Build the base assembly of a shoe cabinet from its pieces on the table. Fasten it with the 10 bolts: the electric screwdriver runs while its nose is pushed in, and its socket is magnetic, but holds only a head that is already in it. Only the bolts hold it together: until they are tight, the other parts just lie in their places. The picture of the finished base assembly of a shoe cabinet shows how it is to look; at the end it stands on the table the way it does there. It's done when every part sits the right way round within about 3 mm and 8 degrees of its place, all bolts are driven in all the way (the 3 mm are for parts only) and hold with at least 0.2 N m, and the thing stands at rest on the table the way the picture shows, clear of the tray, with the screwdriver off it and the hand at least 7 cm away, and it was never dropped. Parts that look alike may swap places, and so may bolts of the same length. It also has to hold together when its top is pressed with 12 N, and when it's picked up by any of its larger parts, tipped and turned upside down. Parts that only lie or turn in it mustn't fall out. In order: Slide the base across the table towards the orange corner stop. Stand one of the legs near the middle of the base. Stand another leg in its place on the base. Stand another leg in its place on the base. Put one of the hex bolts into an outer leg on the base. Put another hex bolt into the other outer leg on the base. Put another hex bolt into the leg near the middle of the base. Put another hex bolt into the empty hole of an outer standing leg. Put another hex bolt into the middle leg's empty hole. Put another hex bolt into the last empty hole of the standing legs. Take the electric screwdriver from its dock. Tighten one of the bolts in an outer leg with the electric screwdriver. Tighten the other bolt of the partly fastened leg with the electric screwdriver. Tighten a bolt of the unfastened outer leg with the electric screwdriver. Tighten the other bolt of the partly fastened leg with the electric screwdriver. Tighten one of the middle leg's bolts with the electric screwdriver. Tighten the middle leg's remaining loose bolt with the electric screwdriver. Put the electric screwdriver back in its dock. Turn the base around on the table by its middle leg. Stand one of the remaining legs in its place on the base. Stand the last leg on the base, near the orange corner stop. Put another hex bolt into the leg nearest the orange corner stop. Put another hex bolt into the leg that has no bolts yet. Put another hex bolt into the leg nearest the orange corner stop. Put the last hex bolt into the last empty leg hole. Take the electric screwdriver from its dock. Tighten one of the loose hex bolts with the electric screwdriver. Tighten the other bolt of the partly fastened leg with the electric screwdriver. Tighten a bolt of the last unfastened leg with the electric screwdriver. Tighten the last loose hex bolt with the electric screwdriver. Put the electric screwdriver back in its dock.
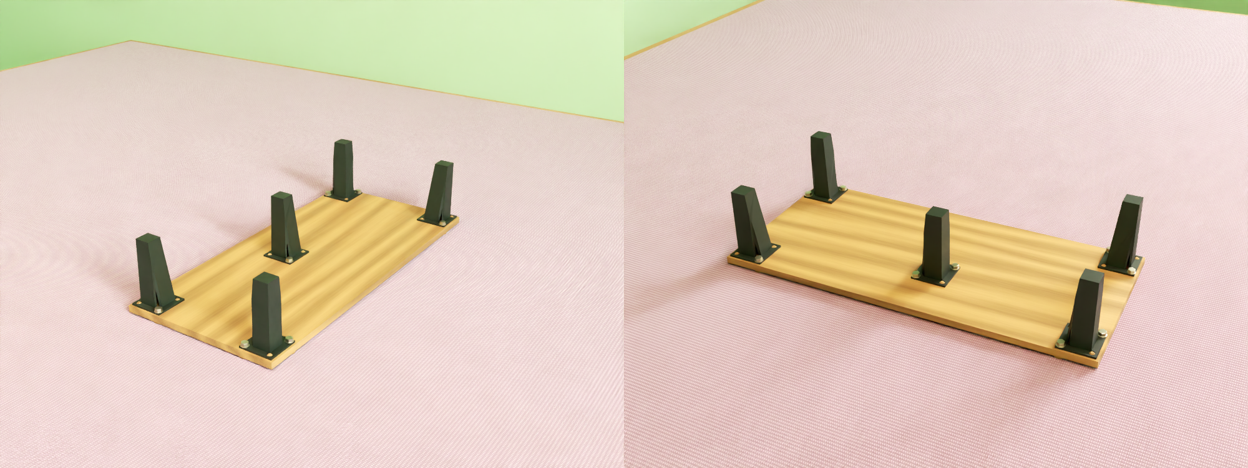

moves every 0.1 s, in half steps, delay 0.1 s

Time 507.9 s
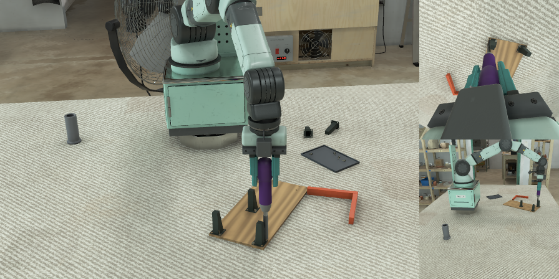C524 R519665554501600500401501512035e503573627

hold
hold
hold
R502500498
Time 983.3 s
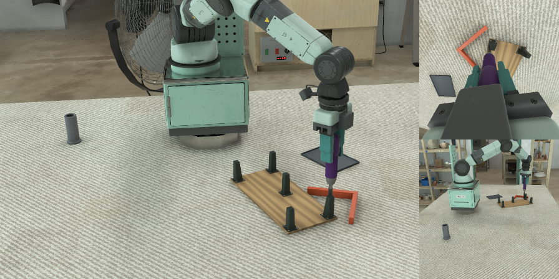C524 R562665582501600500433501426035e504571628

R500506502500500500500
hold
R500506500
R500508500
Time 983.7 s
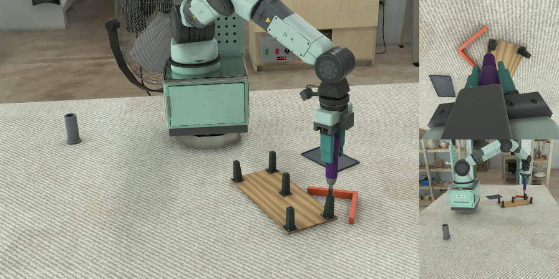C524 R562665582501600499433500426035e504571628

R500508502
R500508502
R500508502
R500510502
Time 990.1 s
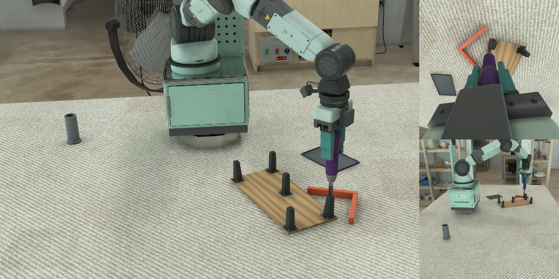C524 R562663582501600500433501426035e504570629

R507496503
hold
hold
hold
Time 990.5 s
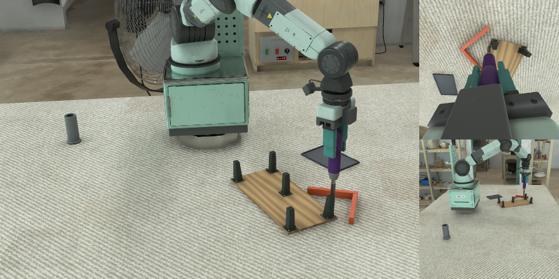C524 R564662582501600500433501426035e505570629

hold
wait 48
R505502495
R508508489
R508514489
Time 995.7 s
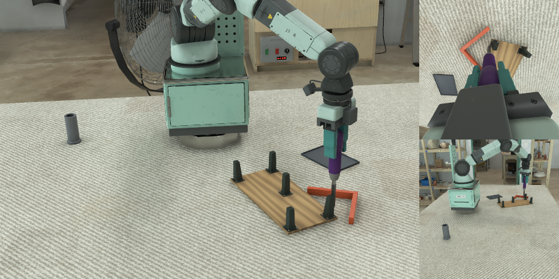C524 R564663582501600500433501426035e505570629

R505514495
R502510498
R500504500
R498500502
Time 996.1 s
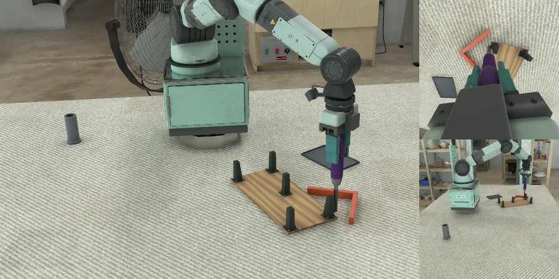C524 R565666581501600500433501426035e507573628

R496498501
R492498500
R492498500
R494498501
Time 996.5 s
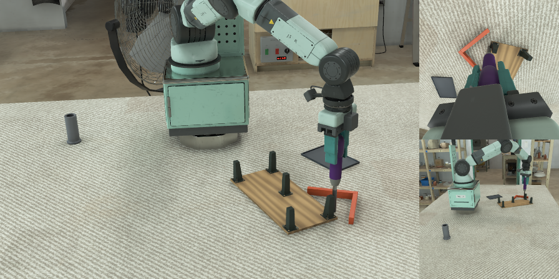C524 R564666581501600500433501426035e506573628

hold
R502494500
R504488499
R504482503
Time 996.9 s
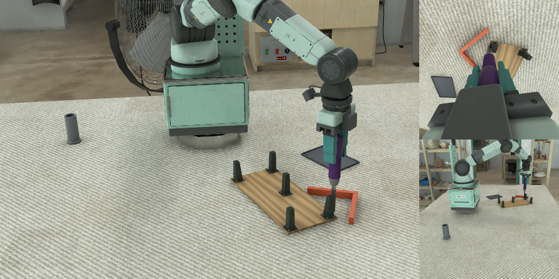C524 R564665581501600500433501426035e505572628

R499480508
R498484510
hold
hold
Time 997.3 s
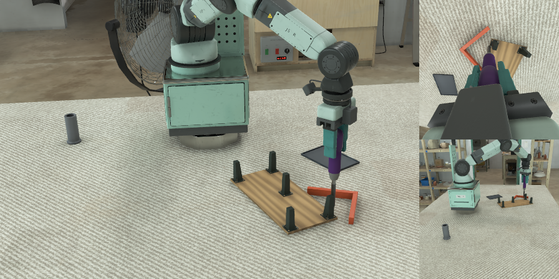C524 R564662582501600500433501426035e505570629

R500500500
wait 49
R496500499
R492502499
R491504496
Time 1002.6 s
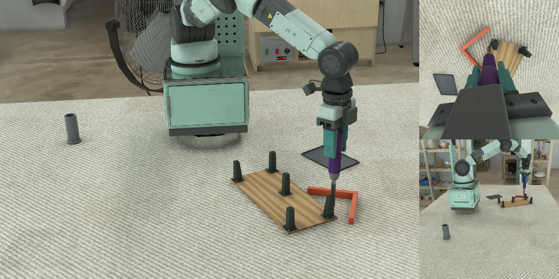C524 R564663582501600500433501426035e505570629

R492504499
R494506499
R498506500
R500504498
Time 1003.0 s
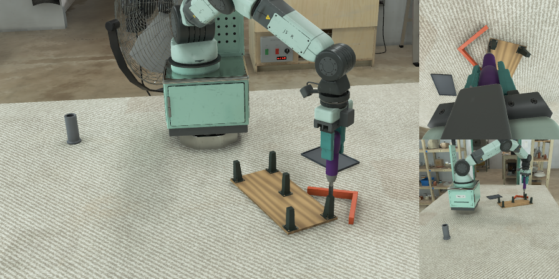C524 R562664582501600500433501426035e504570629

R500502500
R500502500
R500504500
hold
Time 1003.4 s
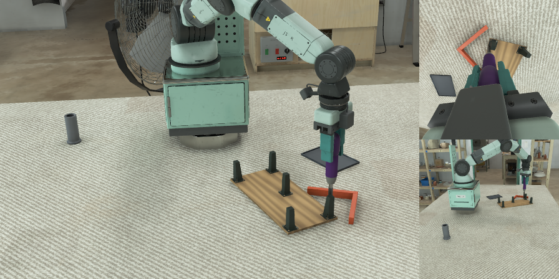C524 R562665582501600500433501426035e504571628

R500498500
hold
hold
hold
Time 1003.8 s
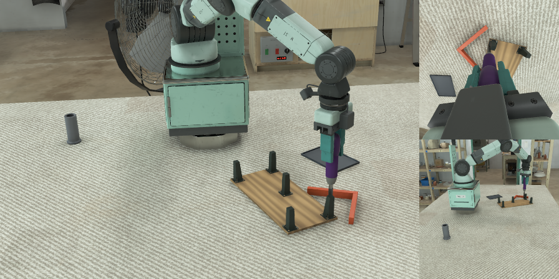C524 R562665582501600500433501426035e505571628

hold
hold
hold
hold
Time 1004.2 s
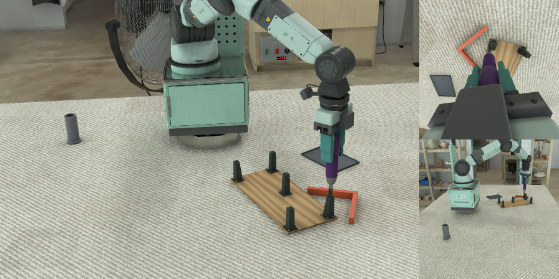C524 R562665582501600500433501426035e505571628

hold
hold
hold
hold
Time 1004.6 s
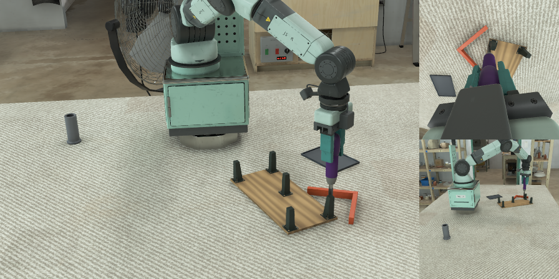C524 R562665582501600500433501426035e505571628

hold
hold
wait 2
R498498500
hold
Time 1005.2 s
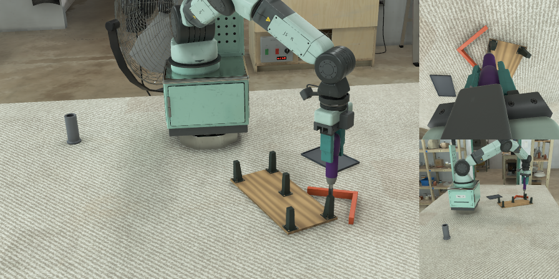C524 R562665582501600500433501426035e505571628

hold
R500498502
R500500502
hold
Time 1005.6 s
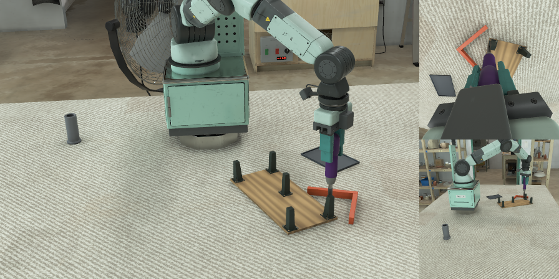C524 R562665582501600500433501426035e504571628

R498502500
hold
R500504500
hold
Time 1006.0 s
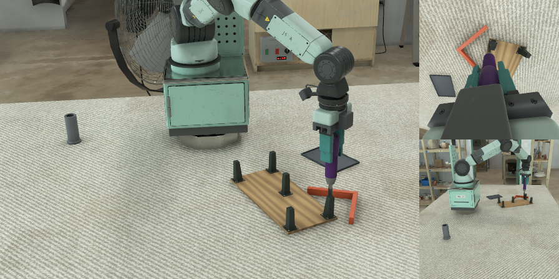C524 R562665582502600500433501426035e504570628

R500506502
hold
R498508502
hold
R500508500
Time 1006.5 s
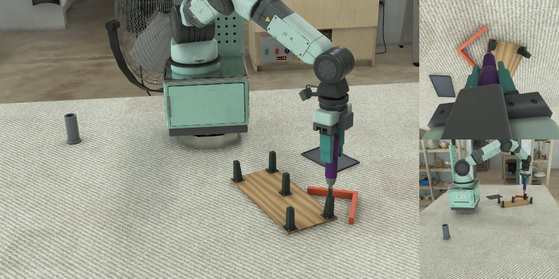C524 R562665582501600499433500426035e504571628

R500508500
R498510502
R498510502
hold
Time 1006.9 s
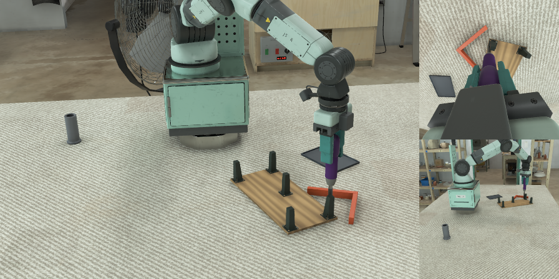C524 R562666582501600500433501426035e504571628

hold
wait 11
R498504500
R498502500
R500498500
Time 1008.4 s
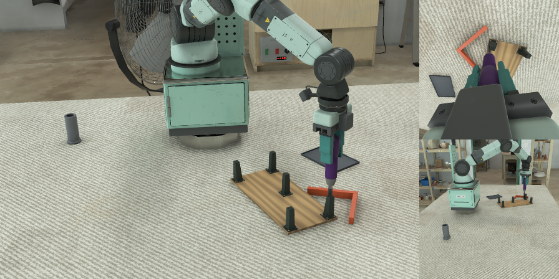C524 R562666582502600500433501426035e504571628

R502496502
R502492502
R502488500
R508484501
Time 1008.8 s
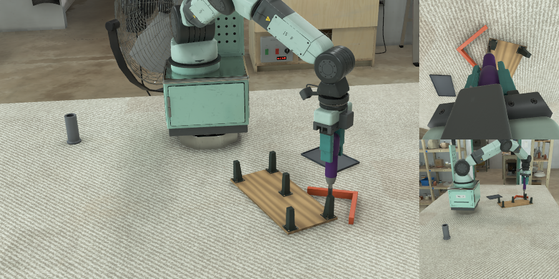C524 R562665582501600500433501426035e504570629

R512486502
R509492504
R504498501
hold
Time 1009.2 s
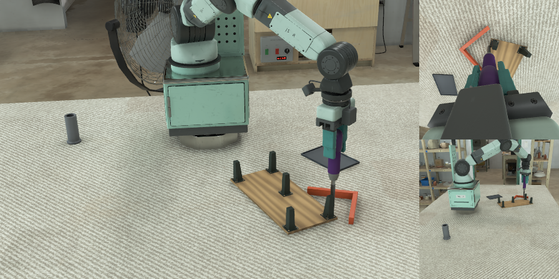C524 R563663582501600500433501426035e505570629

hold
hold
hold
hold
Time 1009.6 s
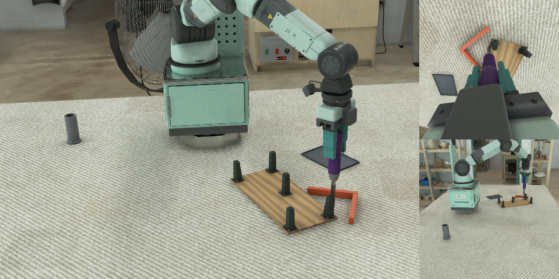C524 R564663582501600500433501426035e505570629

hold
hold
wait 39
R500500498
R505504493
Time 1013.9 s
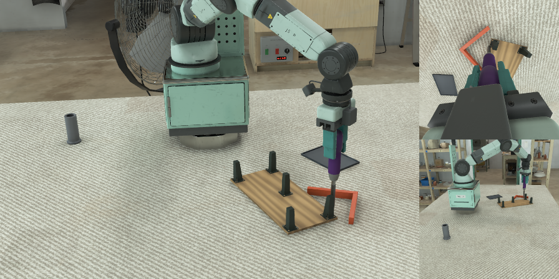C524 R564663582501600500433501426035e505570629

R508508489
R506512491
R503512496
R500510498
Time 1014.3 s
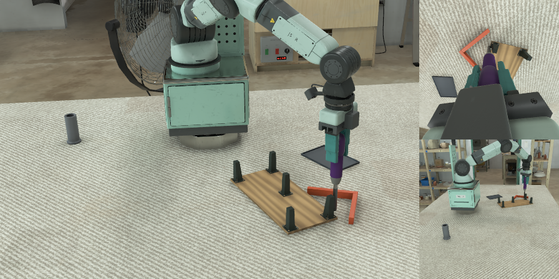C524 R565665581501600500433501426035e507572628

R500504500
R498500502
R496498501
R494496501
